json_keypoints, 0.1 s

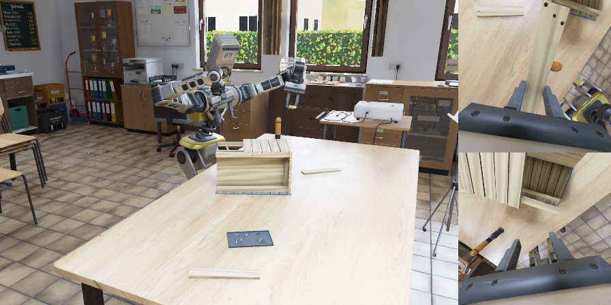R 406 -309 297, -1 31 -95, -33 -90 -29, 57. L 443 168 291, -1 -26 -97, -79 -59 16, 35. Base. Camera 1633 -1583 662, -66 70 -29, 73 69 0
{"right": {"points": [406.8, -346.6, 410.8, 418.8, -274.5, 308.1, 393.3, -343.7, 285.5]}, "left": {"points": [444.3, 199.4, 407.3, 421.5, 152.0, 296.0, 465.2, 184.4, 286.9]}, "base": [0.0, 0.0, 0.000]}

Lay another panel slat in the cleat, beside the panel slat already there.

{"right": {"points": [420.9, -330.4, 403.1, 430.7, -234.8, 321.4, 410.2, -297.8, 281.8]}, "left": {"points": [438.0, 197.6, 404.5, 421.7, 129.0, 304.9, 453.3, 157.6, 290.2]}}
